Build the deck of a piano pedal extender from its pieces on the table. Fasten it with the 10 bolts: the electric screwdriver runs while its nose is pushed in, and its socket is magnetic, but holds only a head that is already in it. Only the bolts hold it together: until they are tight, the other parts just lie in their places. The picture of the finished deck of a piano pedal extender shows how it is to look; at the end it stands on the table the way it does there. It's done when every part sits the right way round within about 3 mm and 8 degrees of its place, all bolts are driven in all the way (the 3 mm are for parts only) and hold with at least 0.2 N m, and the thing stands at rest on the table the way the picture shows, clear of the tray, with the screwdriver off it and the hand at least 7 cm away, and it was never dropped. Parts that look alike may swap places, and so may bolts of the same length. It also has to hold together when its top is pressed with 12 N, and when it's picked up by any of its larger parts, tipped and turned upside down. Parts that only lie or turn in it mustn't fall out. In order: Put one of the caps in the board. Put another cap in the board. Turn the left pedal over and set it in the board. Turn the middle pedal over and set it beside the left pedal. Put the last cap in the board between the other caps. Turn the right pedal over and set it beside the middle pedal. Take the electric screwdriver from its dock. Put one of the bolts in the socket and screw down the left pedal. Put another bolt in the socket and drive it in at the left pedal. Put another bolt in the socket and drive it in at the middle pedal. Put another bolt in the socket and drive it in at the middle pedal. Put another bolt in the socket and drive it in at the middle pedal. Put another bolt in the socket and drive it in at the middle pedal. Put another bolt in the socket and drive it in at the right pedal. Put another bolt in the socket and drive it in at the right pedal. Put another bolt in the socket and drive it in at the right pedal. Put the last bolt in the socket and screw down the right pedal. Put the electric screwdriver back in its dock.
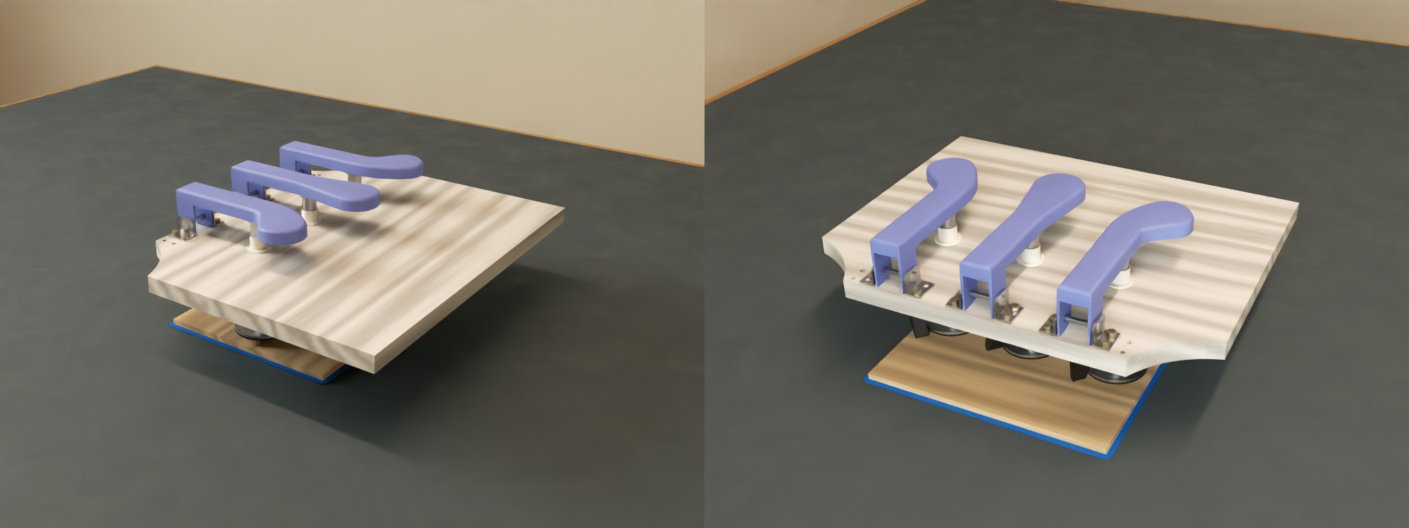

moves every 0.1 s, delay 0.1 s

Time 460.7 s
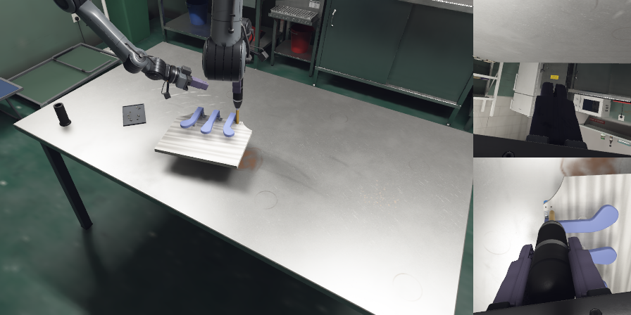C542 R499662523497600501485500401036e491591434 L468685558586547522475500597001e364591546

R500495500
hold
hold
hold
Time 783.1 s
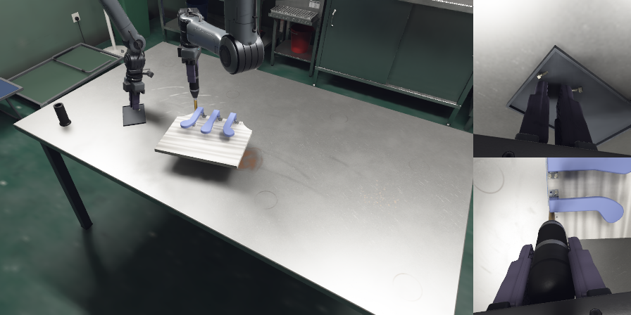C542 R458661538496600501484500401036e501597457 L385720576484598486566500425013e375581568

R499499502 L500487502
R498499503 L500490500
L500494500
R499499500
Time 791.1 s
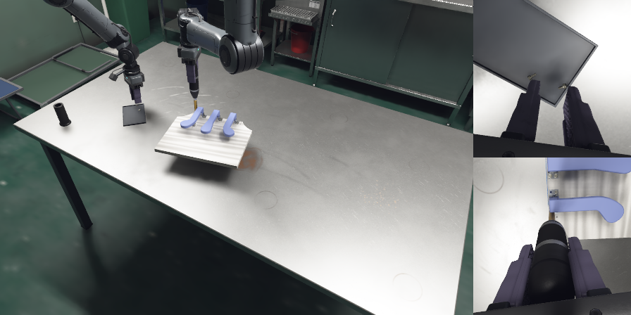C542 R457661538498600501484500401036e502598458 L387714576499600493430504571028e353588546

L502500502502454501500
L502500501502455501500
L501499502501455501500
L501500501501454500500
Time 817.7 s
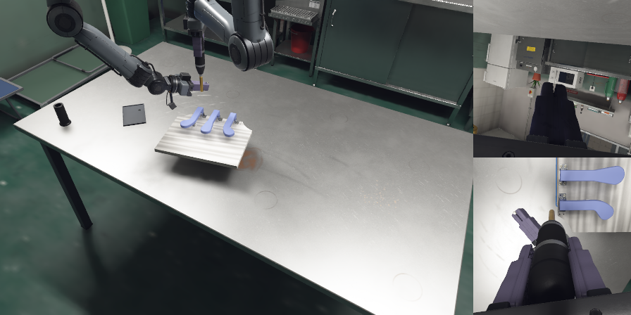C542 R466637543497600500488500401036e507598463 L470685558585531542456500590001e370597514

R515495523
R501501521501499499500
R496503515
hold
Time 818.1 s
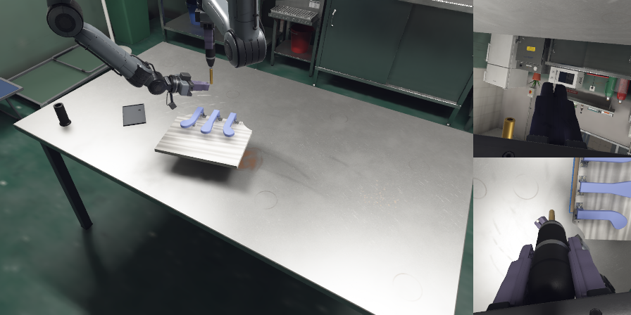C542 R473636553497600500492500400036e504598468 L470685558585531542456500590001e370597514

hold
hold
hold
hold
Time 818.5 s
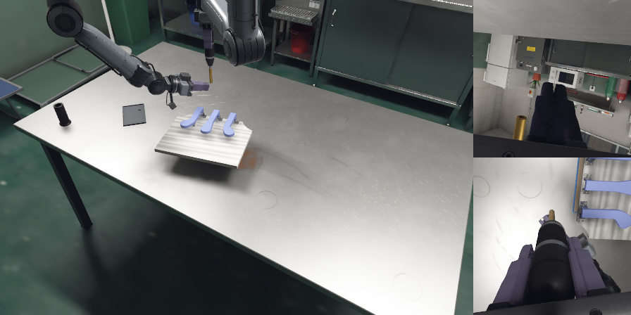C542 R472636555498600501492500400036e503598470 L470685558585531542456500590001e370597514

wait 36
R499499502500501500500
R495500509500506500500
R492502515500510500500
R493503515500510500500
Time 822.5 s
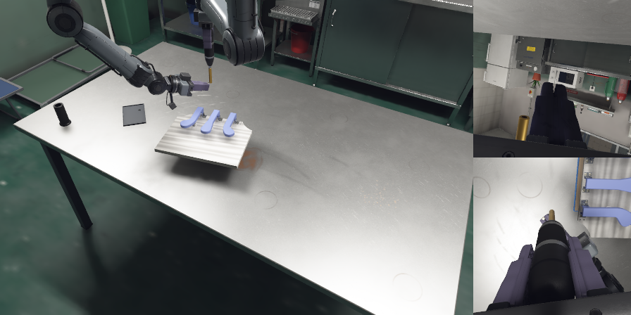C542 R471637557498600501486500401036e502598473 L470685558585531542456500590001e370597514

R495504510500507500500
R498502505
R499499502500501500500
hold
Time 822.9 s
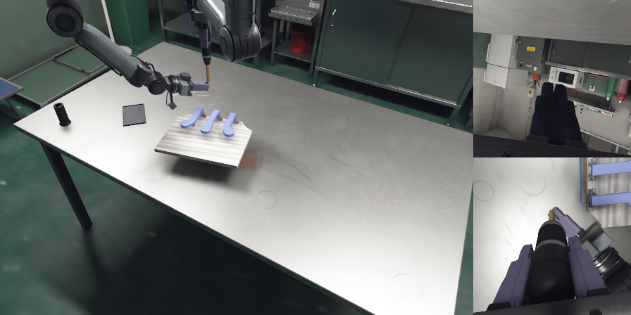C542 R469638561498600501478500402036e501598476 L470685558585531542456500590001e370597514

hold
hold
hold
R501499500
hold
hold
R500499500
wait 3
R499500500
hold
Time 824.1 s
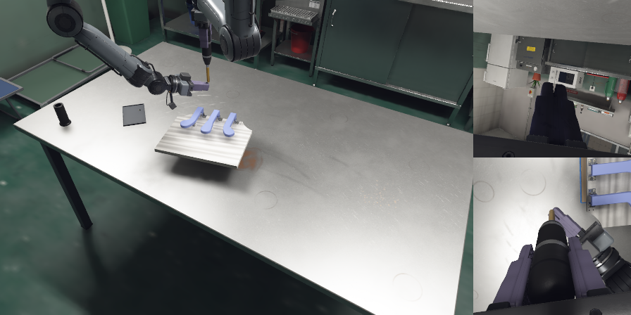C542 R469638561498600501478500403036e501598476 L470685558585531542456500590001e370597514

hold
R500499501
R500500501
hold
hold
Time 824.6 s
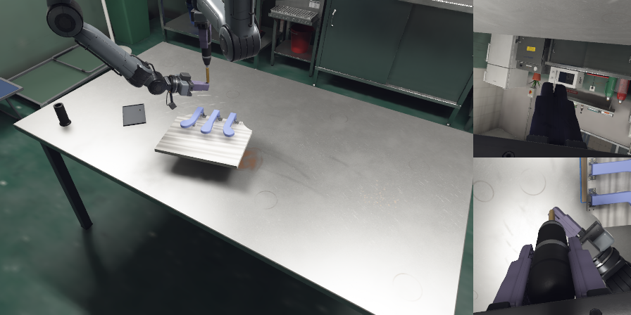C542 R469639561498600501478500403036e501598476 L470685558585531542456500590001e370597514

R500499500
hold
R500500500
hold
R500500500
hold
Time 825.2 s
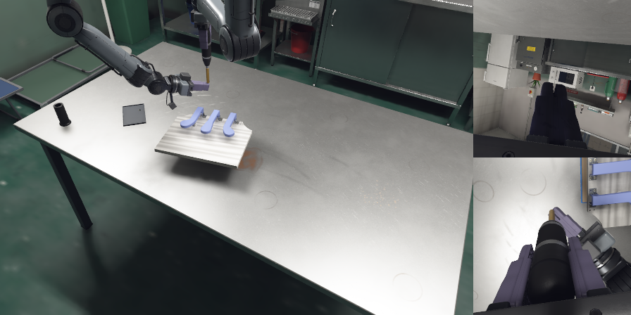C542 R469639561498600501478500403036e501598476 L470685558586531542456500590001e370597514

hold
R500499500
hold
hold
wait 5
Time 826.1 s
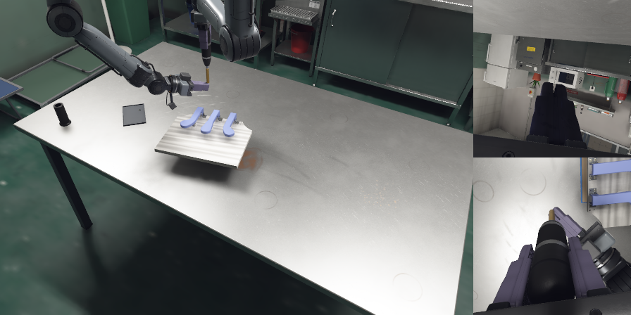C542 R469639561498600501478500403036e501598476 L470685558585531542456500590001e370597514

hold
hold
hold
hold
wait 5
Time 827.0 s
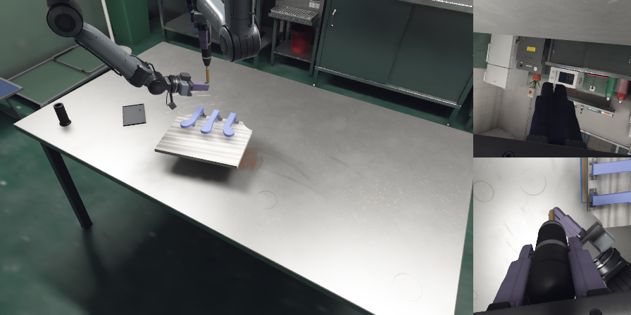C542 R469639561498600501478500403036e501598476 L470685558585531542456500590001e370597514

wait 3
L500500500500500500520
hold
hold
L500500501
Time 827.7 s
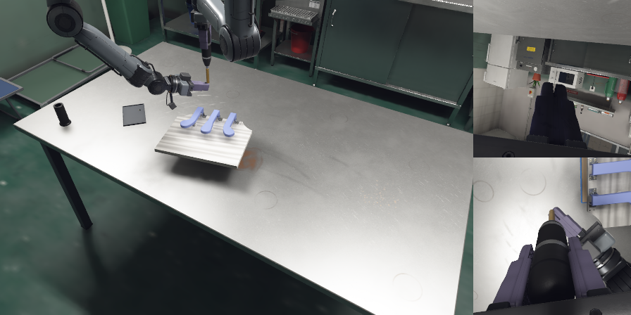C542 R469639561498600501478500403036e501598476 L470685558585531542456500590002e370597514

hold
R500499501
hold
hold
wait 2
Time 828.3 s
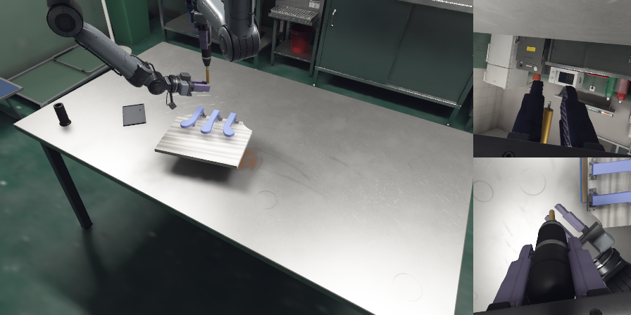C542 R469640561498600501478500403036e500598476 L470685558585531542456500590021e370597514

hold
hold
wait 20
R500498499 L498500500500500501506
R497497492 L487503497498499502500
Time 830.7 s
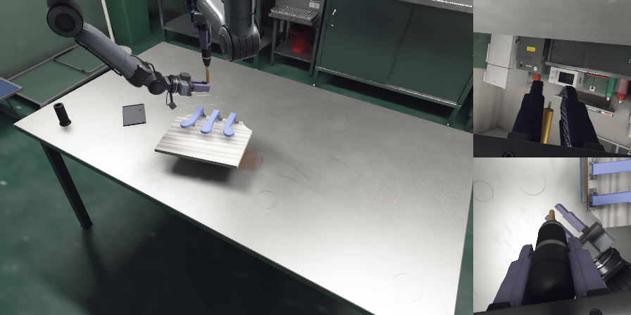C542 R469640561498600501478500403036e500598476 L469685558585531542456500590021e369597514

R492496482500499500500 L472507495495499504500
R485502471500498500500 L459513499489498510500
R480509465500497500500 L453515507483497515500e461489505
R479514462500497500500 L451516510481495517500
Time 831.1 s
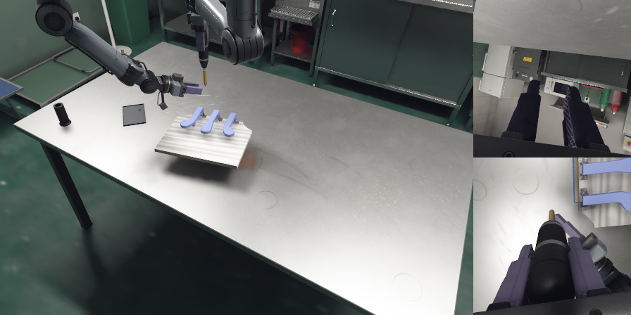C542 R465639554498600501479500402036e503598471 L459688557582541540454504589027e361595512

R480515462500497501500 L450516510481494518500
R485518469499497501500 L451516509481494518500
R490521480 L451516511482493518500
R494523492 L450516511482492519500
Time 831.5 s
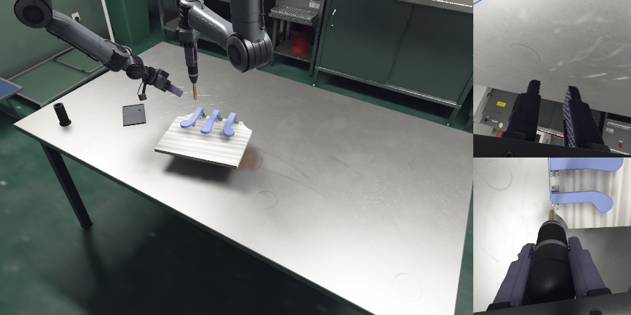C542 R457647538497600501484500401036e507597461 L437694561563572530444516581027e347590516

R498522497 L450516509483492520500
R500513499 L450515509484492520500
L449514510485491520500
R501499501 L449513510485490521500e504500520
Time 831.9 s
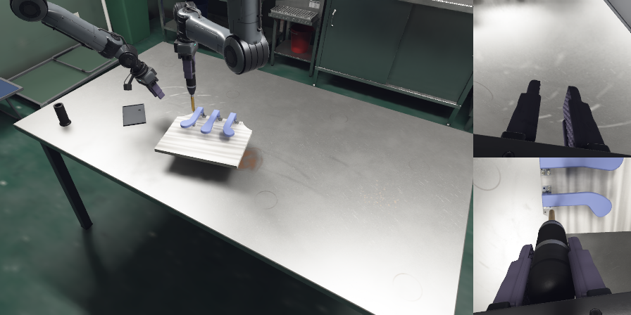C542 R455656535497600500484500401036e504597458 L412701566532594513428516567027e342588523

L450513509486490521500
L456516508489491519500
L465521506491493516500
L481524503495496509500
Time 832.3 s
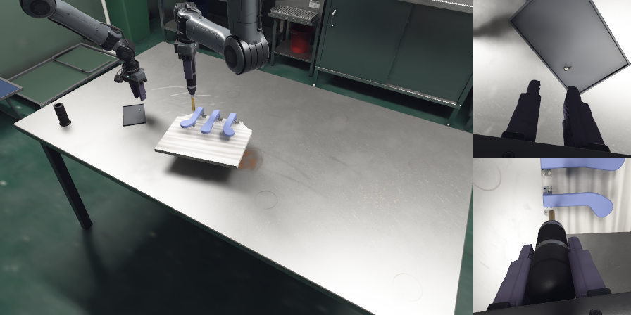C542 R455656536497600500484500401036e504597458 L391708570503600497416504554027e349590531

L495524501498499503500
L500516499
L501505500
hold
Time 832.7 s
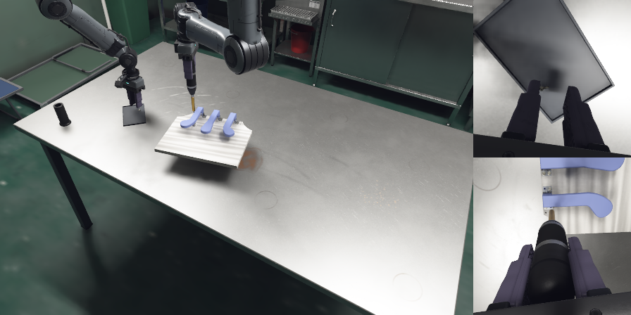C542 R456656535497600500484500401036e504597458 L389716570498600494415501552027e355592534

hold
hold
hold
hold
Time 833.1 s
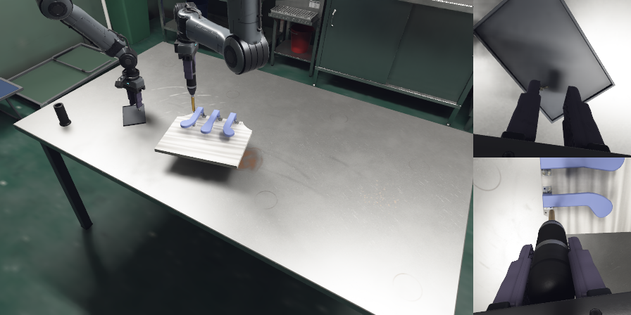C542 R456656536497600500484500401036e504597458 L388716570497600494415501553027e354592534

hold
hold
hold
hold
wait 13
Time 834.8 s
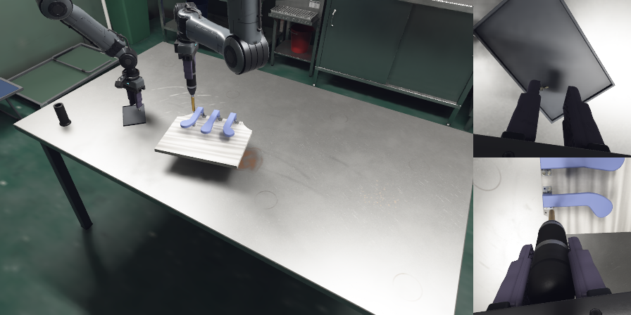C542 R456656536497600500484500401036e504597458 L388716570497600494415501553027e354592534

hold
hold
hold
hold
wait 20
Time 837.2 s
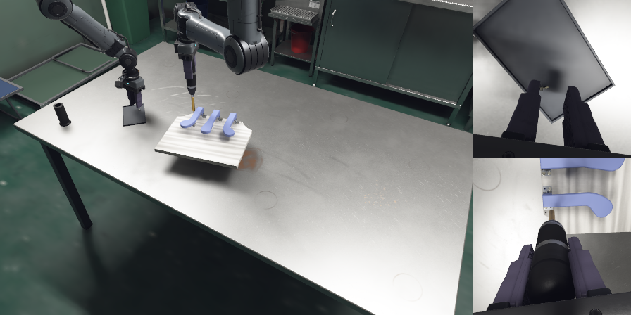C542 R456656536497600500484500401036e504597458 L388716570497600494415501553027e354592534

hold
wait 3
R501502500 L500500500500508500500
R502506500 L500499500501519500500
R502506500 L500498501501530499500
